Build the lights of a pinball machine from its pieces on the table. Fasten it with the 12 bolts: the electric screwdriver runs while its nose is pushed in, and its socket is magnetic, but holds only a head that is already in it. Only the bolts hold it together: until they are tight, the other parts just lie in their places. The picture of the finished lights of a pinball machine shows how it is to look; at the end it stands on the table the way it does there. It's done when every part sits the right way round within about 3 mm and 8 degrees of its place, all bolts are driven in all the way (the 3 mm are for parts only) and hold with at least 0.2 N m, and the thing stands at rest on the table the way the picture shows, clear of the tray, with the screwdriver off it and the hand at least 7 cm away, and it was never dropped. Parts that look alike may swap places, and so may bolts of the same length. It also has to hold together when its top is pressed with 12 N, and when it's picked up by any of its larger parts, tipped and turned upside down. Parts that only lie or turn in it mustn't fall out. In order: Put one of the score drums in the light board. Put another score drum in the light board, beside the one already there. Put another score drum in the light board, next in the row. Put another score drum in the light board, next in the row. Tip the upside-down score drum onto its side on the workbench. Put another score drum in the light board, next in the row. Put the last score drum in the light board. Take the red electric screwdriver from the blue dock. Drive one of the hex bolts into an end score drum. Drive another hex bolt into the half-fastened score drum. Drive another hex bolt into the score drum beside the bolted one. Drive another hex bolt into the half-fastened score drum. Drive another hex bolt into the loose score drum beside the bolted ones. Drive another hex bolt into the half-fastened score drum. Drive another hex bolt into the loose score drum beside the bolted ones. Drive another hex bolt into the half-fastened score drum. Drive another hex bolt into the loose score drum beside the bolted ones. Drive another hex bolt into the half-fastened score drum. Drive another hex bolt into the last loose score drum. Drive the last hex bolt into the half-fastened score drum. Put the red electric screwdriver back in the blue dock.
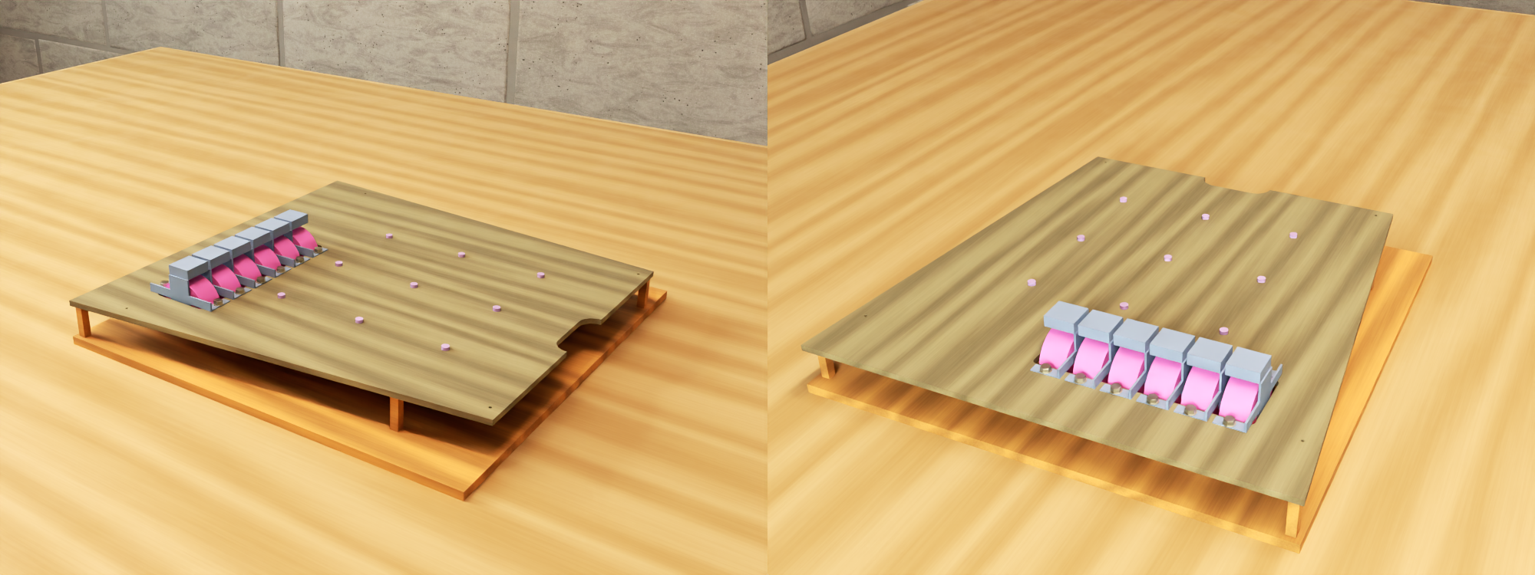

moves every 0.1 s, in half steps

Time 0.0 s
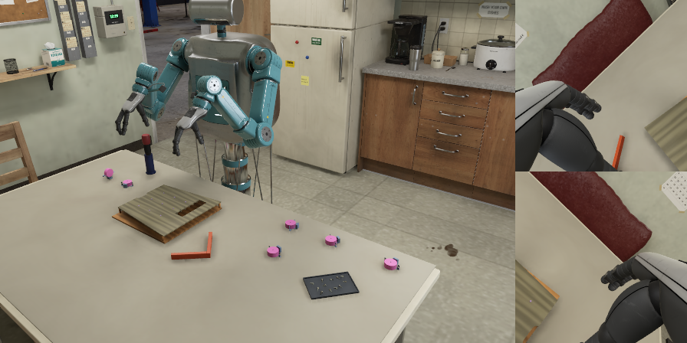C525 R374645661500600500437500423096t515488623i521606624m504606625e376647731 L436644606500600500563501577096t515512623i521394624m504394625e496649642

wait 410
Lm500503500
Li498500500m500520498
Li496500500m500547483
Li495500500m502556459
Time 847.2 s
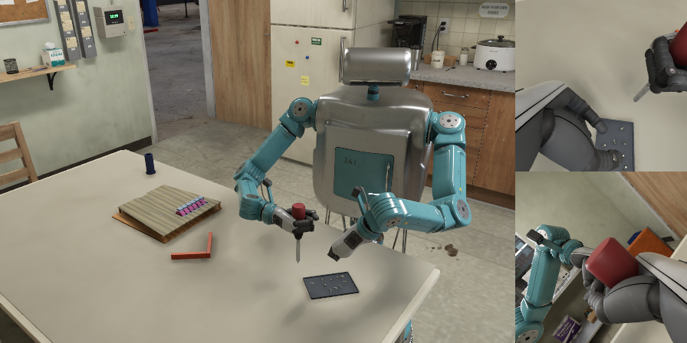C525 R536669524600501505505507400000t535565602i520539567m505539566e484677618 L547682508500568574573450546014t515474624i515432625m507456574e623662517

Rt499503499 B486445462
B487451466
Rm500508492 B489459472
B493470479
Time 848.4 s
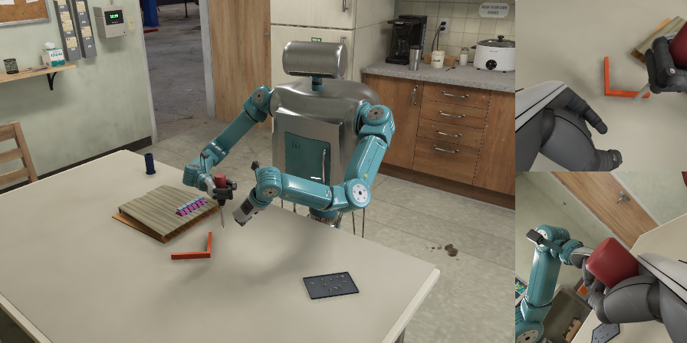C525 R477669572598502482482507402000t535566602i520539566m505539566e448677675 L484682553517568572582450528014t515474624i515432625m507456574e561662546

B500439460
B500442462
B500449465
B500458471
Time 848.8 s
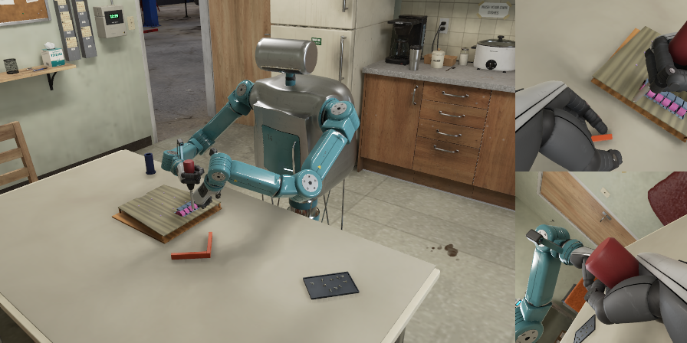C525 R448669600596501470470507405000t535566601i520539566m505539566e432677705 L453682581525568569584450519014t515474624i515432625m507456574e528662563

Rt499502499 B501469479
B501483488
hold
hold
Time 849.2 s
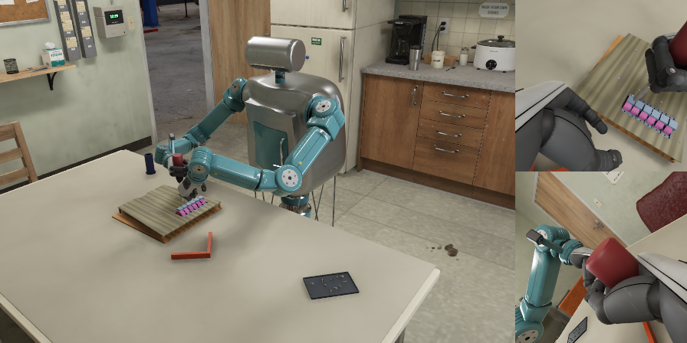C525 R438669610594501466466507406000t534565602i520539566m505539566e427677716 L443682591528568568585449515014t515474624i515432625m507456574e517662570

hold
hold
hold
hold
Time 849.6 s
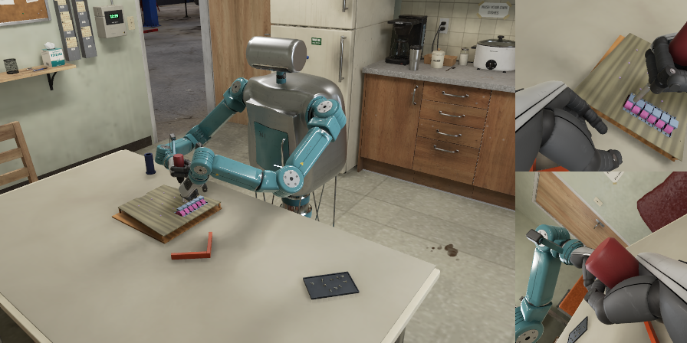C525 R439669610594501467467507406000t534565602i520539566m505539566e427677716 L443682590528568568585450515014t515474624i515432625m507456574e518662570

Ri501509491
hold
hold
Rm501508492
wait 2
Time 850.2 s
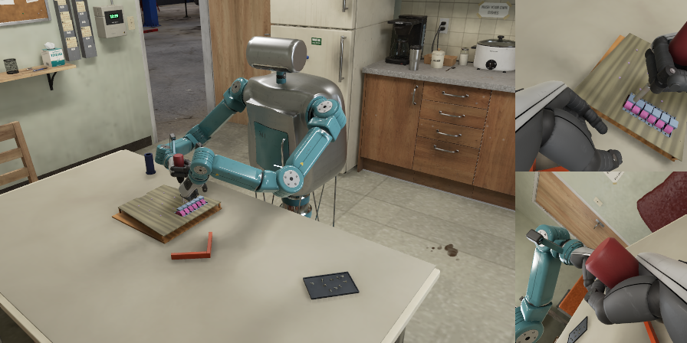C525 R439669610594501467467507406000t534565602i520539567m506539566e427677716 L443682590528568568585450515014t515474624i515432625m507456574e518662570

hold
hold
Rm500508492
Ri502508490
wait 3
